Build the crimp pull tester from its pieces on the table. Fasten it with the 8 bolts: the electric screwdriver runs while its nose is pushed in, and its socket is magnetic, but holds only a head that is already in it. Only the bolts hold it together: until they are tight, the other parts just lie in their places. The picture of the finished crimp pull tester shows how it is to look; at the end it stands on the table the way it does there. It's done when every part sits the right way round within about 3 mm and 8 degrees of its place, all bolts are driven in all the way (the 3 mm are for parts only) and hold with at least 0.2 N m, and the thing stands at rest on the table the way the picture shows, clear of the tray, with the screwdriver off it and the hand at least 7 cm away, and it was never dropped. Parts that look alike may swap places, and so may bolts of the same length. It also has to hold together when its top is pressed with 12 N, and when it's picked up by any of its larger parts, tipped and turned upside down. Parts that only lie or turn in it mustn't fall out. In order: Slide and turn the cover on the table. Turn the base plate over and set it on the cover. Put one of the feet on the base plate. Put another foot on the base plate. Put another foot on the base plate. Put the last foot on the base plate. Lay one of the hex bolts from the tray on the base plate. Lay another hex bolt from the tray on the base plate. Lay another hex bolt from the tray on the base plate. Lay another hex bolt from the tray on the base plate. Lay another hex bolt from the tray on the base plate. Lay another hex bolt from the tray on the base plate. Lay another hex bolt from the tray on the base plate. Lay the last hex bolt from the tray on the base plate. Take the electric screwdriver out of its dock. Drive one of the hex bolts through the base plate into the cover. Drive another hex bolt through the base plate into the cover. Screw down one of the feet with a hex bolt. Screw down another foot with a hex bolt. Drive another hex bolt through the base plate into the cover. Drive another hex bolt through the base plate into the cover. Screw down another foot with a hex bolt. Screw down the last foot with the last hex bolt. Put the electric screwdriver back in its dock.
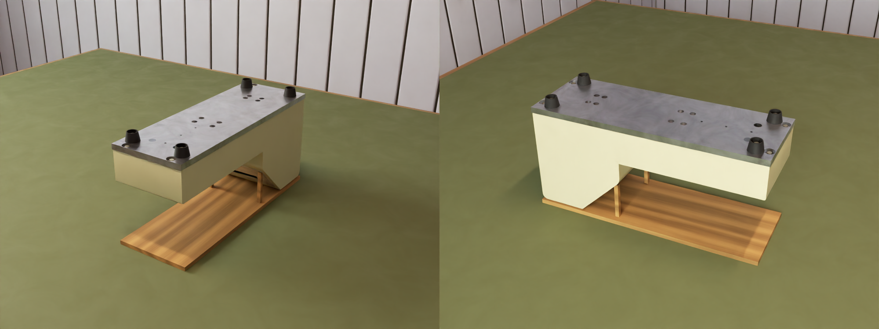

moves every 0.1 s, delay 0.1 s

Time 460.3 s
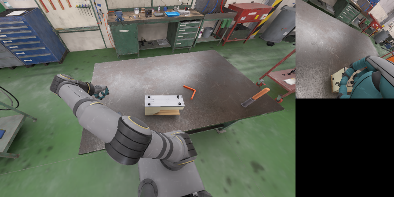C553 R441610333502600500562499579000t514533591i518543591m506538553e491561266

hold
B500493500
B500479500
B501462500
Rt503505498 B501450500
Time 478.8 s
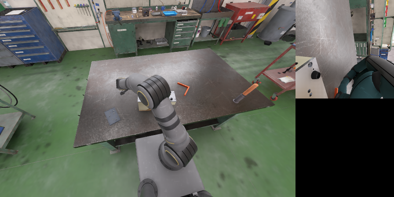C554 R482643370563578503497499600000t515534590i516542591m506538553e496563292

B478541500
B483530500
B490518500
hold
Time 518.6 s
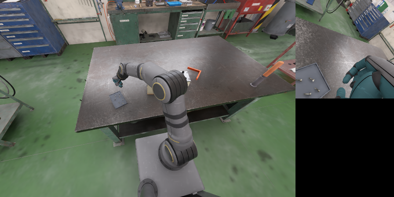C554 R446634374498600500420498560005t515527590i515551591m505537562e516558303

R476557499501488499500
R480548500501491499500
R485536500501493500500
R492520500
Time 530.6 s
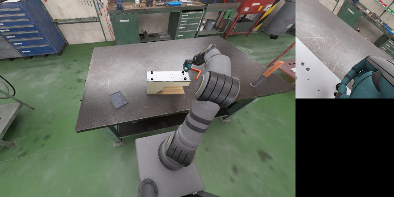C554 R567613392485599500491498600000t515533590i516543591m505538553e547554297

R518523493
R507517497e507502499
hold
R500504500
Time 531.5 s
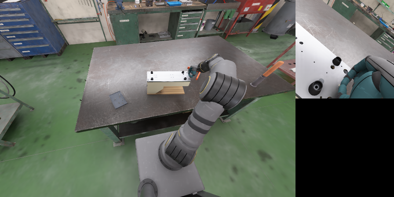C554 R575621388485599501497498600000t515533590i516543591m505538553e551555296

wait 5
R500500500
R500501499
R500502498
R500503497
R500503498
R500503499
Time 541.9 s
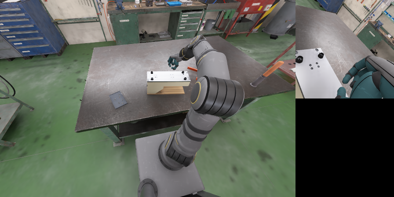C554 R532599383490599499452496588003t514528590i515551592m505537562e538548286

R433495492502478499500
R433498492501478498500
R433500492501478498500t500499500
R433500492502477498500
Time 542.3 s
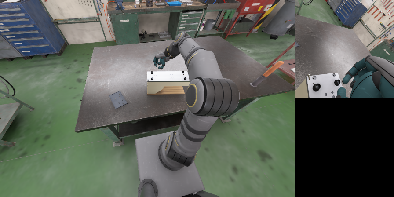C554 R513598381492600498434496575003t514528590i515551592m505537562e536548286

R432502493502477499500
R432505493502477499500
R433511494501478499500i499501500
R436519494501479499500
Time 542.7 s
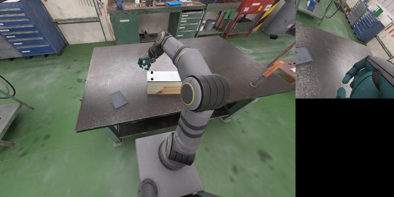C554 R488599378495600498415497553004t514527590i515551592m505537562e533550292

R442529494502481499500
R448540494502483499500
R455548495502485499500
R462555496501487499500
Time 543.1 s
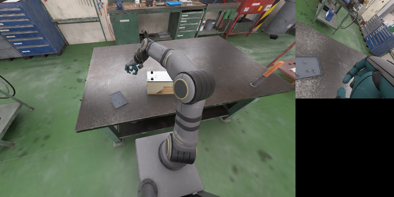C554 R472608376497600499407497537004t514527590i515552592m505537562e531553299

R466558496501488500500
R467560496501489500500
R467560496501489500500
R467560496501489499500
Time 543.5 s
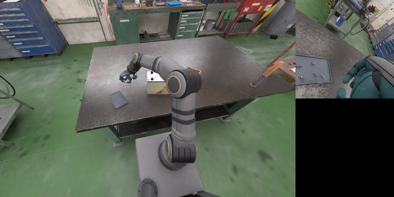C554 R459630375498600499402498522004t514527590i515552592m505537562e527561310

R467558496501489499500
R467556497501490499500
R471549497501491500500t500499500
R477539497501493500500
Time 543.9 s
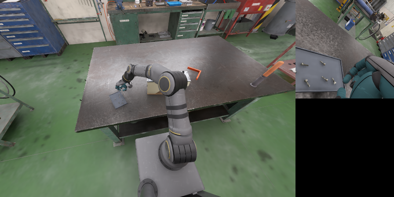C554 R448648374499600500401499510005t514527590i515552592m505537562e521571319

R485526497501495500500
hold
hold
hold
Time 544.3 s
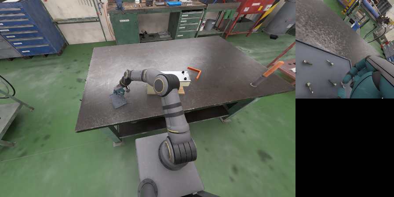C554 R445655373499600500400499506005t514526590i515552592m505537562e519575322

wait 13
R500500499
R500502495
R501505491
R501508490500501500500
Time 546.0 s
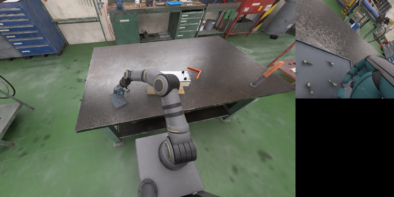C554 R444655373499600500400499506005t514526590i515552592m505537562e519575322

R501508493
R500506496
R500503498
hold
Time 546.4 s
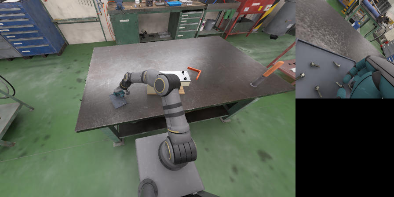C554 R444658370499600501400499507005t514526590i515552592m505537562e519575322

hold
R501500500
hold
R501500500
R500500499
R500501498
hold
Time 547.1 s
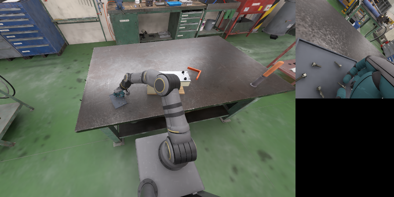C554 R444658370499600500400499507005t514526590i515552592m505537562e519575322

R500502499
R500502500
hold
R501502501i500501500
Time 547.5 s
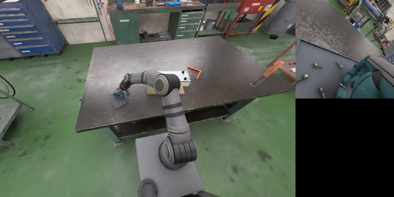C554 R444659370499600500400499507005t514526590i515552591m505537562e519575322

R501499500
R501499500
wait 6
R501500501t500501500i500499500
Rt500505500i500496500
hold
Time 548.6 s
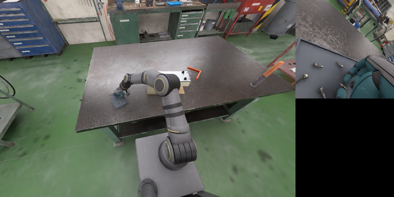C554 R444659370499600501400499507005t514527590i515552591m505537562e519575322

R500500500i500496500
Ri500496500
Rt500502501i500496501
R501501500t500502500i500496500
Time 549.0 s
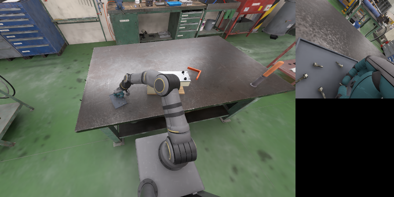C554 R444659370499600500400499507000t514531590i515547591m505537562e519575322

Rt500503500i500496500
R501501500t500504500
R501498500t501500500i500500501
R501499500t501502499i501498499m500500499
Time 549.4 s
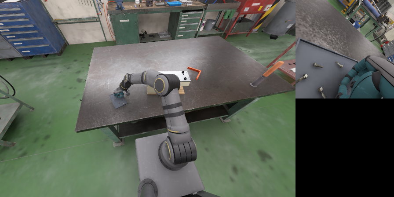C554 R444659370499600501400499507000t514533591i516544592m505537562e519575322

R501502500t501502498i501497498m500500497
Rt500504498i501496498
Ri500496498m500500497
Rm500500497
hold
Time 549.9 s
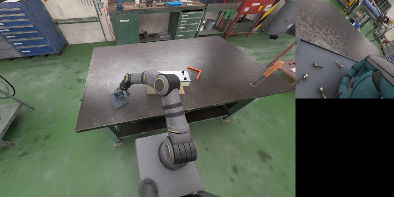C554 R444659370499600501400499507000t515533590i516544591m505537558e519575322

Rm500500498
R501499501e504502502
R501492501
R501487501
R501487500
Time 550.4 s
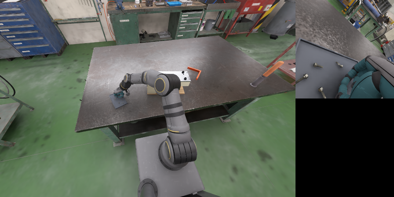C554 R444659370499600500400499507000t515533590i516544592m506537557e520575322

R501492500i501495497m500500499
Rt501505498m500501498
Rt501506497i501494496m500500498
R500499500m500500498
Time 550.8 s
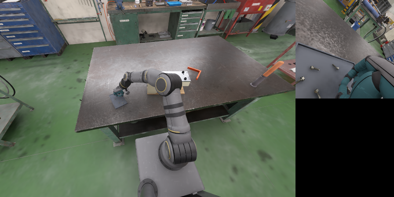C554 R444655370499600501400499507000t515533590i516544592m506537556e520574321

Rm500500498
hold
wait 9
R501498500
R505489501500501500500
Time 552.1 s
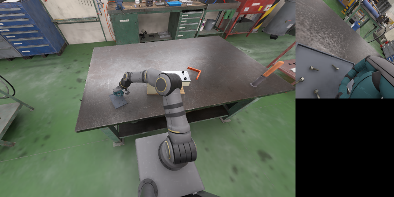C554 R444655370499600501400499507000t515533590i516544592m506537553e520574321

R512478501500503501500
R523464503499507501500
R533454505498510501500
R541447507498513500500m500501499
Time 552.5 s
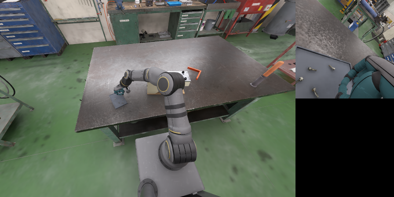C554 R447650370498600501400498510000t515533590i516544592m506537553e523570319

R544445509498513500500
R545444509498514500500
R545445510497514500500
R546448510497515500500
